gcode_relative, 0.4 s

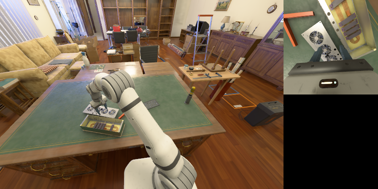R 540 401 100, -1 1 -100, -72 70 1, 60. Base. Camera 7 140 709, 74 -9 -66, -12 -99 0

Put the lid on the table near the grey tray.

G91 G1 X30.6 Y17.8 Z0.9 A0.2 B0.0 C-27.8 S59.6
